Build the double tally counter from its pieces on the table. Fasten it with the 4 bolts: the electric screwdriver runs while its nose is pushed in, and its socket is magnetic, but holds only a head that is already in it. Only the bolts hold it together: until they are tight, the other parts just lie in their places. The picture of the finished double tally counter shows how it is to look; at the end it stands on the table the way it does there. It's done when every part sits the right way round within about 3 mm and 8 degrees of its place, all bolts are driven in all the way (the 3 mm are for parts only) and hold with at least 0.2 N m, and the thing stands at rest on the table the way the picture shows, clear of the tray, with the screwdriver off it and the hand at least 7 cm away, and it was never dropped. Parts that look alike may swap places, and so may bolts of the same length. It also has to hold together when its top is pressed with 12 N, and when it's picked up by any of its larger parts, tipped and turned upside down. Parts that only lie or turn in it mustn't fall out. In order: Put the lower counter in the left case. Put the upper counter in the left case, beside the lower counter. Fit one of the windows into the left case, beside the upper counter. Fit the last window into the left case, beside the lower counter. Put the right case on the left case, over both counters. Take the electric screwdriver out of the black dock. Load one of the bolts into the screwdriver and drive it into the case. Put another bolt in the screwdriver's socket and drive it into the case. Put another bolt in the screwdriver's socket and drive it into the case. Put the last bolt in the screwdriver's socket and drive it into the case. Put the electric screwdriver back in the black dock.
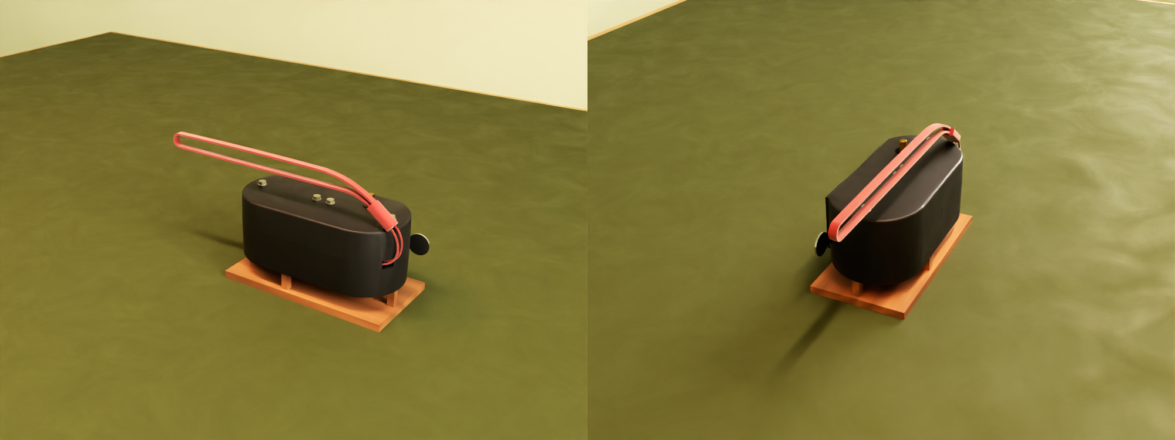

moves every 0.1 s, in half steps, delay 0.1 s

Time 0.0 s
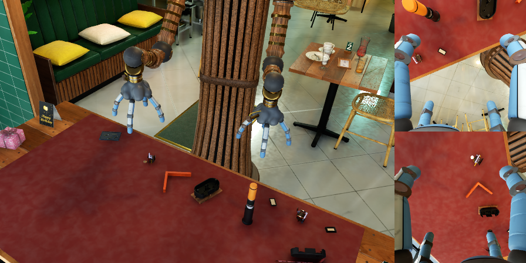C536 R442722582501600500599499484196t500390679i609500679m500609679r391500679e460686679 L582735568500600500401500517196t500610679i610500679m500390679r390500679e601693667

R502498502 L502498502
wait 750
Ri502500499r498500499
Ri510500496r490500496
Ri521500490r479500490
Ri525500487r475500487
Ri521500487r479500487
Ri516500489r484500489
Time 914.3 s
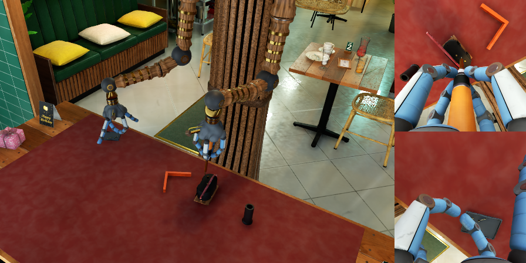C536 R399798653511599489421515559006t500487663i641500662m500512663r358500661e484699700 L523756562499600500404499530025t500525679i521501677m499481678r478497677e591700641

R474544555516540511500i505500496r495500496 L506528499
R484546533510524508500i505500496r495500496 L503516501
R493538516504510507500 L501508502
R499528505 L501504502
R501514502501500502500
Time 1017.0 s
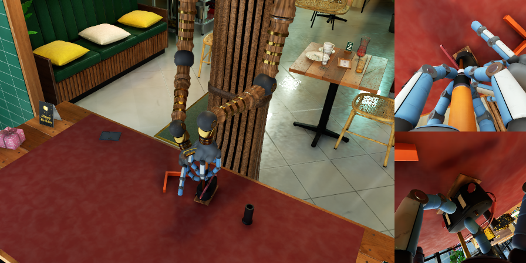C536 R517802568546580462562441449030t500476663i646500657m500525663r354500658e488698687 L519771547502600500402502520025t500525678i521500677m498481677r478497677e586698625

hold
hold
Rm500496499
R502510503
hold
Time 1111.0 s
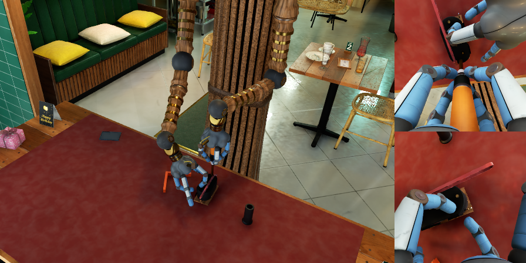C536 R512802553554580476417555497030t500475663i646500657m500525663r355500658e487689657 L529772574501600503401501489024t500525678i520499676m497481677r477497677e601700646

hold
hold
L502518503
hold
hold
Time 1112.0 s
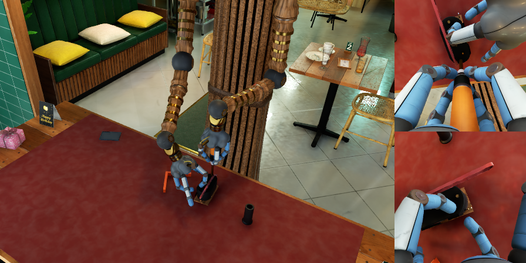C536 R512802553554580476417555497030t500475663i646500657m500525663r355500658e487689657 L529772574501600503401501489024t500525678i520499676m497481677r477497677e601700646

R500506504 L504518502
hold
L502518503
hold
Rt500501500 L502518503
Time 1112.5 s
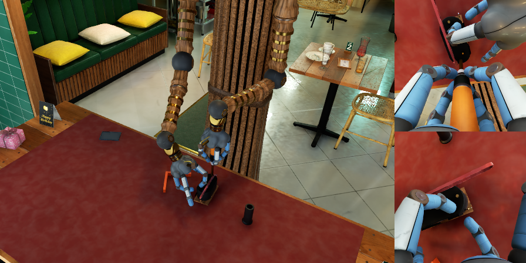C536 R511802553554580476417555497030t500475663i646500657m500525663r355500658e488689657 L529772574501600503401501489024t500525678i520499676m497481677r477497677e601700646

R502508503
Rt500501499
Rt500501500 L502518503
hold
Lr536502476
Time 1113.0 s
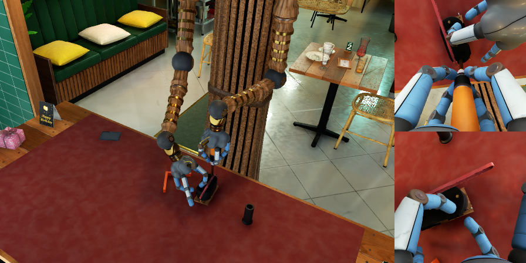C536 R512802553554580476417555497030t500475662i646500657m500525663r355500658e488689657 L529772574501600503401501488024t500525678i519497676m494481677r476499678e601700646

L503520505
hold
Rt500501501 L502518503
R499508503
hold
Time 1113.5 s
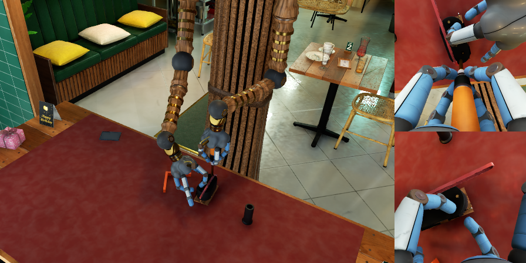C536 R512802553554580476417555497030t500475662i646500657m500525663r355500658e488689657 L529772574501600503401501488024t500525678i519498676m496481677r477498677e601700646

hold
Rt500501501
R500506504
hold
hold
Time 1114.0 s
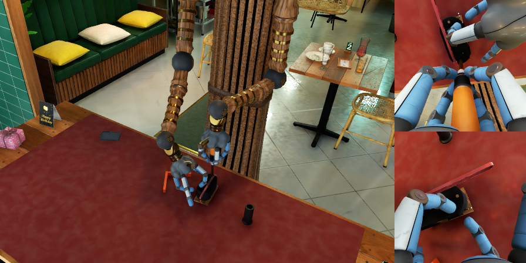C536 R511802553554580476417555497030t500475663i646500657m500525663r355500658e487689657 L529772574501600503401501488024t500525678i519498676m496481677r477498677e601700646

hold
hold
hold
hold
Rt500502500
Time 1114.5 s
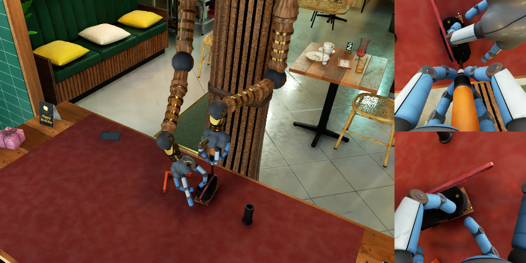C536 R511802553554580476417555497030t500475663i646500657m500525663r355500658e487689657 L529772574501600503401501488024t500525678i519498676m496481677r477498677e601700646

R502508503
hold
hold
Le471500529
hold
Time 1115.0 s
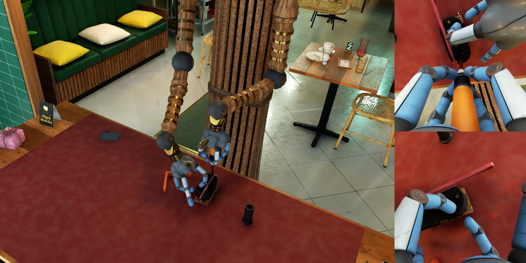C536 R512802553554580476417555497030t500475662i646500657m500525663r355500658e487689656 L529772574501600503401501489024t500525678i519498676m496481677r477498677e601700646

hold
L502514503
L502506503
L502500503t500474484
L502494503
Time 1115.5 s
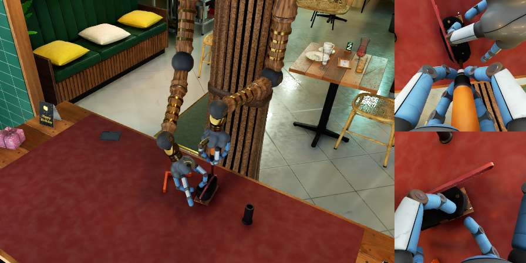C536 R512802553554580476417556497030t500475662i646500657m500525663r355500658e487689657 L529772574501600503401501489024t500525678i519499676m496481677r477497677e598700650

R500506504t500502501 L502494503
L500498504
L499496503m503534476
hold
hold
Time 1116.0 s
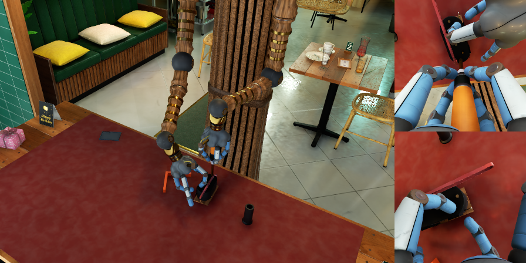C536 R511802553554580476417555497030t500475663i646500657m500525663r355500658e488690657 L529771574501600503401501489025t500525678i520499677m497481677r477497677e598700651

hold
hold
hold
Li468500478
hold
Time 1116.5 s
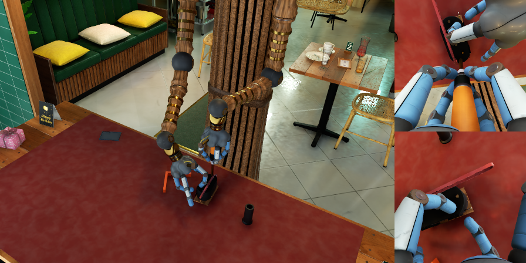C536 R512802553554580476417555497030t500476663i646500657m500525663r355500658e488690657 L529771574501600503401501489025t500525678i520499677m497481677r477497677e598700651

hold
hold
hold
Rt500501500
Li468500477
Lm502534476
hold
hold
Lr535504477
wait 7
Rt500502501
hold
hold
hold
hold
R500506504
hold
hold
Rt500502500
hold
hold
hold
hold
hold
hold
Rt500501500
hold
hold
Li468499477
hold
Lm502534476
hold
hold
hold
hold
hold
hold
Rt500502501
hold
hold
Lt501474484
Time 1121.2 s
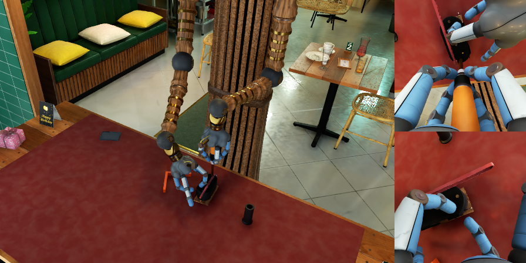C536 R511802553554580476417555497030t500475663i646500657m500525663r355500658e488689657 L529771574501600502401501489025t500525678i520498676m496481677r477498678e598700651

Rt500502500 Lt501474484
Lt501474484
Lt501474484m501534476
Lt501474484
Lt501474484
Lt501474484m502534476
Lt501474484i468500477
Lt501474484
Lt501474484
Lt501474484
Lt501474484
Lt501474484
Lt501474484
Lt501474484
Rt500501500 Lt501474484
Lt501474484
Lt501474484
Lt501474484
Lt501474484
R500506504 Lt501474484
Lt501474484
Lt501474484
Rt500502501 Lt501474484
Lt501474484
L502496503t501474484
L503498505497500502500t501474484
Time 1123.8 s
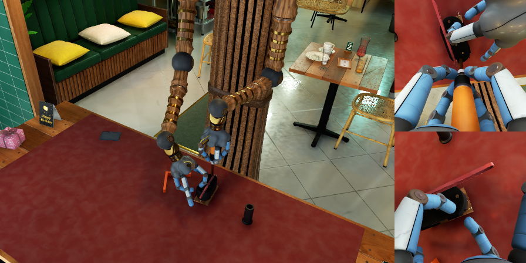C536 R511802553554580476417555497030t500475662i646500657m500525663r355500658e488689657 L529771574501600502401501489025t500525678i519498676m496481677r477498678e598700651

L506498510493500504500t501474484
L510500517486500508500
L516504523481500511500t501474484
L520506530475500517500t501474485
L521508532474500518500
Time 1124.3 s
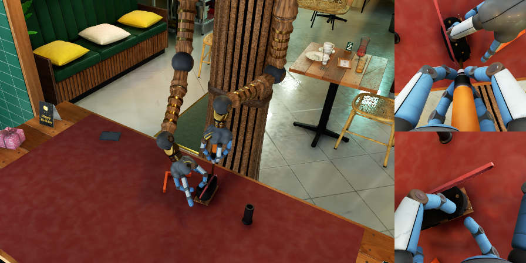C536 R511802553554580476417556497030t500475663i646500657m500525663r355500658e488689657 L531771577495600493401494489025t500525678i519498676m496481677r477498678e604698660

Rt500502500 L518510531474500515500
L515508526478500513500
L512500521485502509500
R500504504 L510490517491502505500t501474484
R499494503 L508476514495500503500t501474484r536504476
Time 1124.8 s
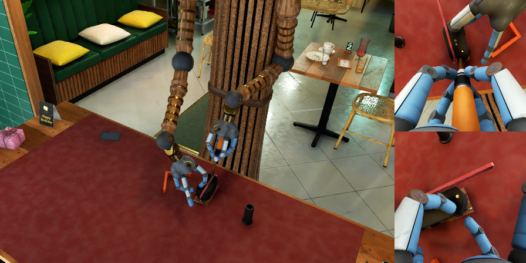C536 R512802553554580476417556497030t500475662i646500657m500525663r355500658e487689657 L535772583481594473403478492025t500525678i519498676m496481677r476498678e616692680

R498478504 L507468512t501474484
R489454509 L505470513t501474484
R474438515499500503500t500499500 L503476512t501474484e507498500
R450438530502500508500t500498500 L501486509t501474484
R431446544507500512500 Lt501474484
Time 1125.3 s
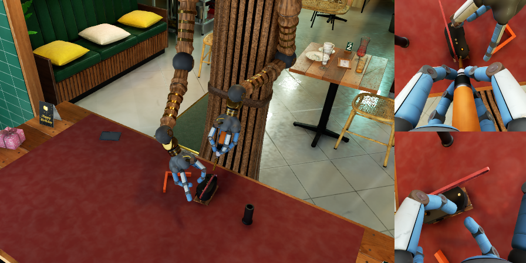C536 R508793554553581476416554497028t500477663i646500657m500525663r355500658e488693665 L537766585480593471403476492025t500525678i519498676m496481677r476498678e620690685

R419460555510500517500 Lt501474484
R414472563511500522500 Lt501474484
R412476564512500523500
R413476561512500523500t500497500m500503500
R416476559512498523500
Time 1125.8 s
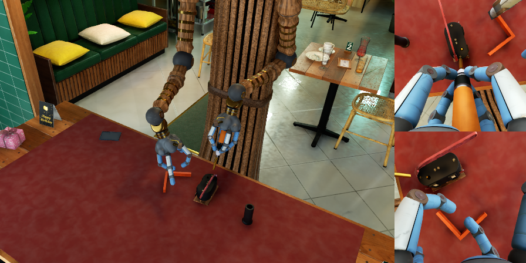C536 R486783569538591482408539501030t500475663i646500657m500525663r355500658e487697680 L537766586480593471403476492025t500525678i519498676m496481677r476498678e620690684

R418476558513500522500
R418474558514500524500
R418474561513500525500
R416474562513500525500 Li468501477
R418474561512500523500
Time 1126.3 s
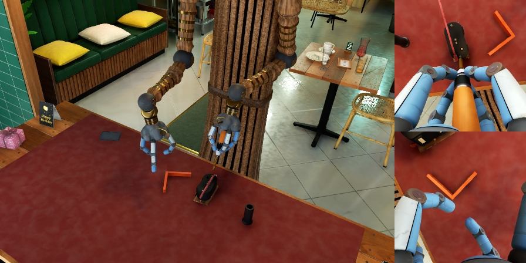C536 R463776585517598492402518504036t500472663i646500657m500528663r355500658e487699688 L537766586480593471403476492025t500525678i519498676m496481677r476498678e620690684

R428476555510500520500 Lr536503476
R444482547509500515500
R461488532507500512500
R476494519505500509500 L501498502m503534476
R492498510
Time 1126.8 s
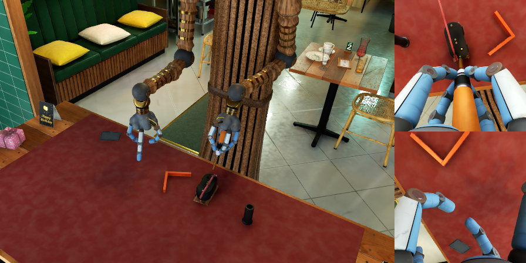C536 R445771598501600499400501505036t500472663i646500657m500528663r355500658e488699694 L537766586480593471403476492025t500525678i519498676m496481677r476498678e620690684

R499498503
hold
hold
hold
hold
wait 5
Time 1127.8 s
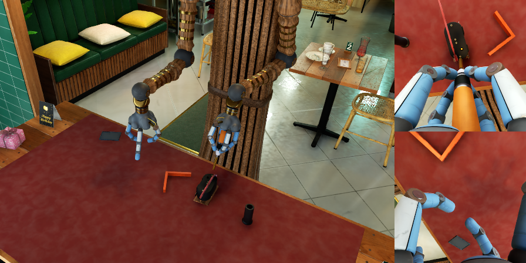C536 R443771599500600500400500505036t500472663i646500657m500528663r355500658e488699694 L537766586480593471403476492025t500525679i519498676m496481677r477498678e620690684

hold
hold
hold
hold
hold
hold
hold
hold
hold
hold
hold
hold
hold
hold
hold
hold
hold
hold
Lr537504475
hold
hold
hold
hold
hold
hold
hold
hold
hold
hold
hold
hold
hold
hold
hold
hold
hold
hold
hold
Lt500474485
hold
hold
hold
Lr537503475
hold
hold
hold
hold
hold
hold
hold
hold
hold
hold
hold
hold
Lr537504475
hold
hold
hold
hold
hold
hold
hold
hold
hold
hold
hold
hold
Li468500478
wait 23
L502494503
L505486504
L510478501502500499500
L516466492503500498500
L526462473505500497500
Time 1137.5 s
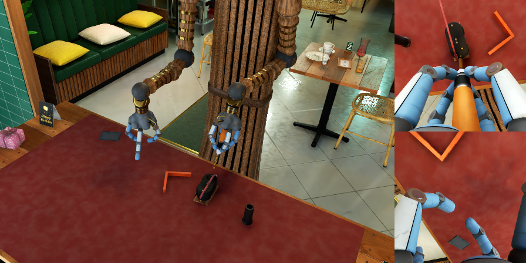C536 R443771599500600500400500505036t500472663i646500657m500528663r355500658e488699694 L538763586480594471403477492025t500525679i519498676m496481677r477498678e620689685

L536474444510500494500
L542486419514500492500
L543492409514500492500
L543492409514500492500
L543492409514500492500
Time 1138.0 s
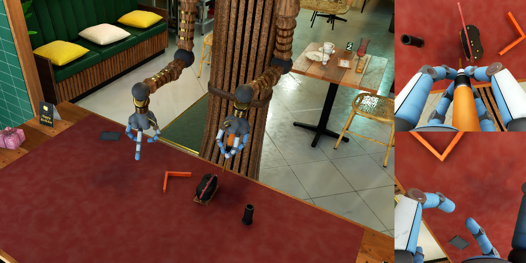C536 R443771599500600500400500505036t500472663i646500657m500528663r355500658e488699693 L547758570485597480402483491025t500525679i519498676m496481677r477498678e612695673

L543494409513498490500m502533477
L541494405513498490500
L541492401513500490500
L540492404514500492500
L542494410512500493500
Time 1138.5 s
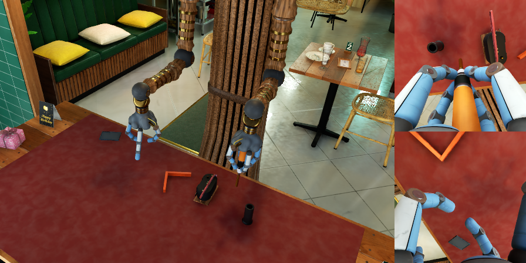C536 R443770599499600500400499505036t500472663i646500657m500528663r355500658e488699694 L559757544493599493401492489025t500525679i519498676m496481677r477498678e599700646

L539494414511500491500
L535494426509500492500
L523504449506500494500
L516512472502500496500
L507512489501500497500
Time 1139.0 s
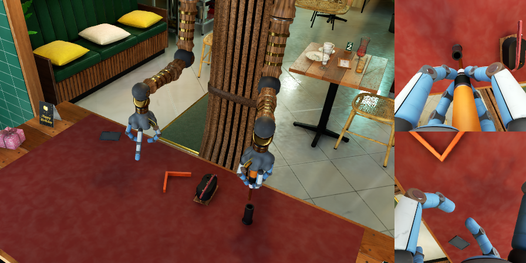C536 R443771599499600500400499505036t500472663i646500657m500528663r355500658e488699694 L569758522499600504401500489025t500525679i519498676m496481677r477498678e590698622

L503508498
L503508501
L502504503
L500502504
Li468501478
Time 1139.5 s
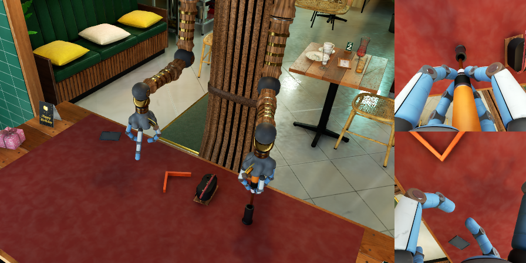C536 R443771599500600500400499505036t500472663i646500657m500528663r355500658e488699694 L571762520500600505401501489025t500525679i519498676m496481677r477498678e589697620

L500498504
hold
hold
hold
hold
Lr537504474
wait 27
Lt501474484
hold
hold
hold
hold
hold
hold
hold
hold
hold
hold
hold
Lt501474484
Lt501474484
L499502503t501474484
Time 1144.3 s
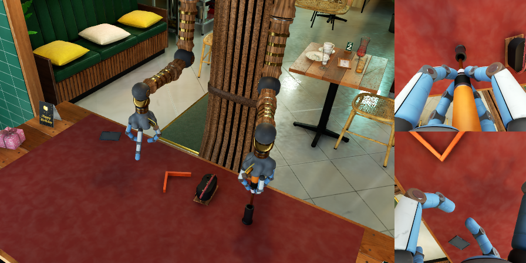C536 R443771599500600500400499505036t500472663i646500657m500528663r355500658e488699694 L571762520500600504401501489025t500525679i519499676m496481677r477498678e590697620

L498508501499500503500t501474484
L498522501498500504500t501474484
L499536503t501474484
L499548503t501474484
L499556503t501474484
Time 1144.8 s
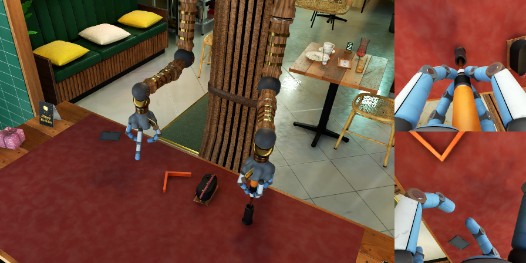C536 R443770599500600500400499505036t500472663i646500657m500528663r355500658e488699694 L570769520499600504401499489025t500525679i519499676m496481677r477498678e590697621

L499552503498500501500t501474484
L499542505t501474484
L500528504t501474484
L502518503t501474484m503532478
L501508502t501474484
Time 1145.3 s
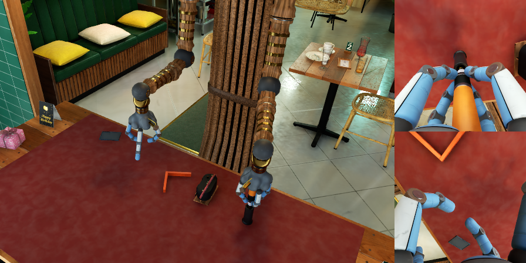C536 R443771599500600500400499505036t500472663i646500657m500528663r355500658e488699694 L570782520499600504401499489025t500525679i519499676m496481677r477498678e590697620

L499502503t501474484
L499500503t501474484
L501500502t501474484
Lt501474484
Lt501474484m502532478
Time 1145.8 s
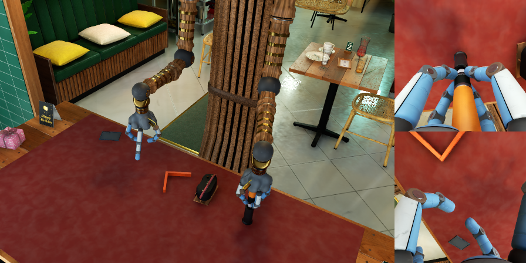C536 R443771599500600500400499505036t500472663i646500657m500528663r355500658e488699694 L570784520499600503401499489025t500525679i520499676m496481677r477498678e590697620

L499496503t501474484
Lt501474484
Lt501474484
Lt501474484
Lt501474484
Lt501474484i468500478
Lt501474484
Lt501474484
Lt501474484
Lt501474484
Lt501474484
Lt501474484
Lt501474484
Lt501474484
Lt501474484
Lt501474484
Lt501474484
Lt501474484
Lt501474484
Lt501474484
Lt501474484r537505474
Lt501474484
Lt501474484
Lt501474484
Lt501474484
Lt501474484
Lt501474484
Lt501474484
Lt501474484
Lt501474484
Lt501474484
Lt501474484
Lt501474484
Lt501474484
Lt501474484
Lt501474484
Lt501474484
L501498502t501474484
L501502502t501474484
L499504503t501474484
L500504504t501474484
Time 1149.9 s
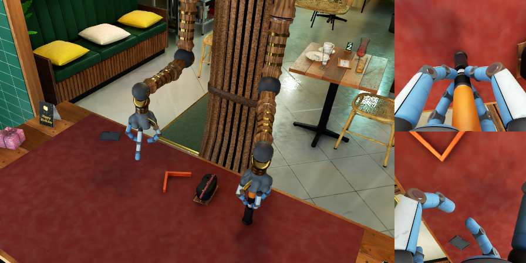C536 R443771599500600500400499505036t500472663i646500657m500528663r355500658e488699694 L570784520498600503401499489025t500525679i519499676m496481677r477498678e590697620

L500504504t501474484
L499504503t501474484
L499502503t501474484
L501500502t501474484
L501500502t501474484
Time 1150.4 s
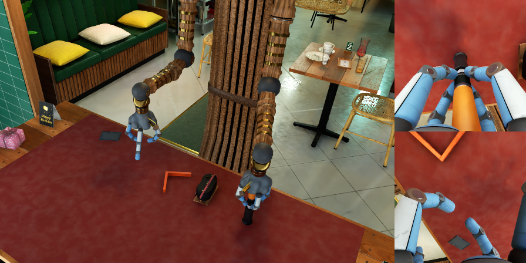C536 R443771599500600500400499505036t500472663i646500657m500528663r355500658e488699694 L570786520499600503401499489025t500525679i519499676m496481677r477498678e590697620

L499502503t501474484
L499500503t501474484
Lt501474484
Lt501474484
Lt501474484
Lt501474484i468501477
Lt501474484
Lt501474484
Lt501473484
Lt501473484
Lt501474484
Lt501474484
Lt501473484
Lt501473484
Lt501473484
Lt501474484
Lt501474484
Lt501473484
Lt501473484
Lt501473484
Lt501474484
Lt501474484
Lt501473484
Lt501473484
Lt501473484
Lt501474484
Lt501474484
Lt501473484
Lt501473484
Lt501473484
Lt501473484
Lt501473484
Lt501473484
Lt501473484m502532479
L499498503t500486493i483500490m501517491r520503489
Lt500500499i499500500m500501500r501500500
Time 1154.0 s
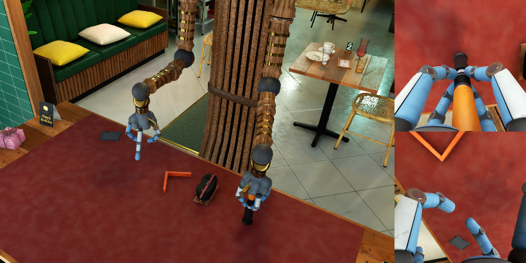C536 R443771599500600500400500505036t500472663i646500657m500528663r355500658e488699694 L570787520498600503401499489025t500525679i519499676m496481677r477498678e590697619

Lt500501500i501500500m500499500r499500500
Lt500501500i501500500m500499500r499500500
Lt500501500i501500499m500499499r499500499
L501498502t500502499i502500499m500498499r498500499
Lt500508499i511501500m502487499r491501499
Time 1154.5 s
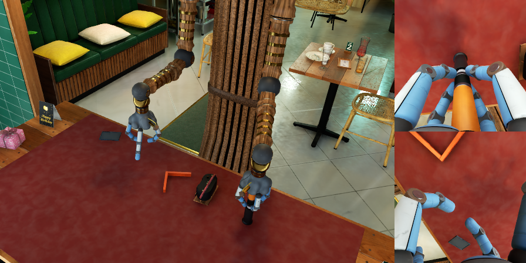C536 R443771599500600500400499505036t500472663i646500657m500528663r355500658e488699694 L570787520498600503401499489030t500528679i522499677m496479678r474497678e590697619

Lt500513500i517501502m503481501r486502501
Lt500516500i521501502m503478501r482502501
Lt500517500i520501501m502480501r481501501
Lt500510500r487501500
Lt500505500i508500500
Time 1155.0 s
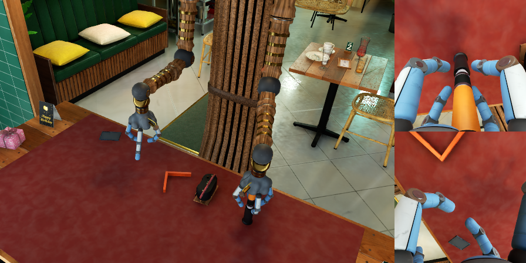C536 R443771599500600500400500505036t500472663i646500657m500528663r355500658e488699694 L570787520498600503401499489071t500547679i544500678m499456678r455499679e590697619

hold
hold
L499494503m500499500
L499484503
L498468501
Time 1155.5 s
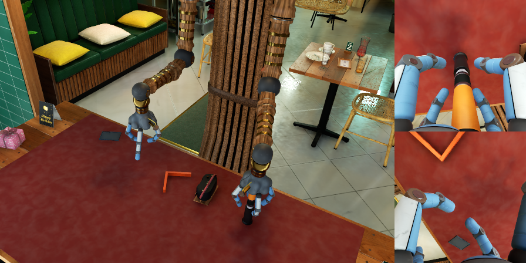C536 R443771599500600500400500505036t500472663i646500657m500528663r355500658e488699694 L570787520498600503401499489084t500552679i551500678m500449678r448500679e590697620

L497452499
L497438499
L500426500
L503420501
L501418502
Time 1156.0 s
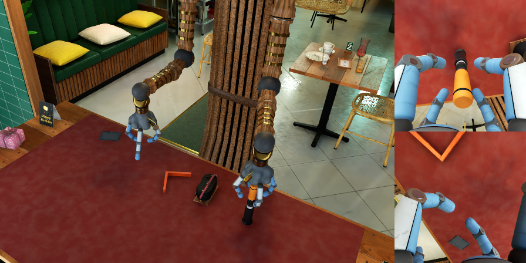C536 R443771599500600500400500505036t500472663i646500657m500528663r355500658e488699694 L570771520498600502401499489084t500552679i551500678m500448679r448500679e590698621

L499424503
L501434502
L501450502
L501466502
L501482502
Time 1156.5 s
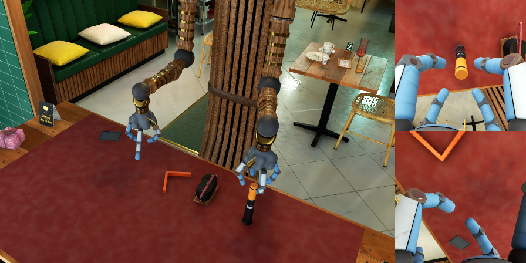C536 R443771599500600500400500505036t500472663i646500657m500528663r355500658e488699694 L570754520498600502401499489084t500552679i551500678m500448679r448500679e590697621

hold
hold
L500498504
hold
hold
hold
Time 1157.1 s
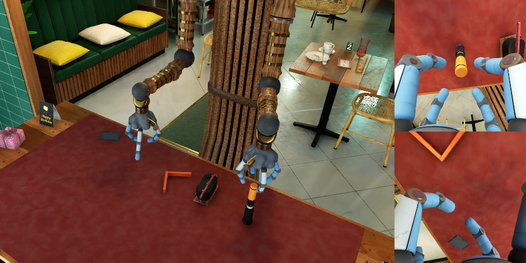C536 R443771599500600500400500505036t500472663i646500657m500528663r355500658e488699694 L571752520498600503401499488084t500552679i551500678m500448679r448500679e590697620

hold
hold
hold
hold
hold
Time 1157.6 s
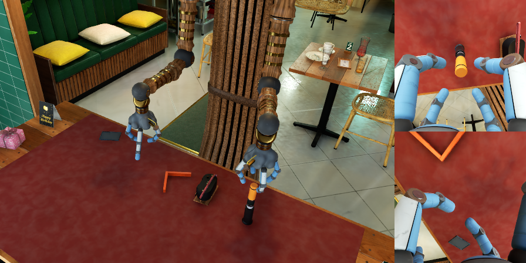C536 R443771599500600500400500505036t500472663i646500657m500528663r355500658e488699694 L570752520498600503401499488084t500552679i551500678m500448679r448500679e590697620

hold
hold
hold
hold
hold
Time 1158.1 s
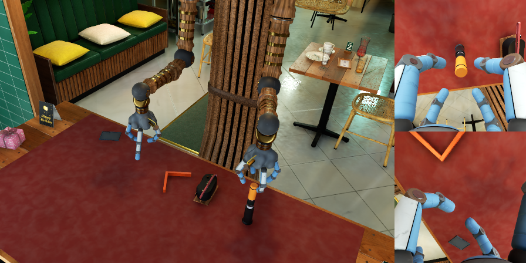C536 R443771599500600500400500505036t500472663i646500657m500528663r355500658e488699694 L570752520498600503401499488084t500552679i551500678m500448679r448500679e590697620

done
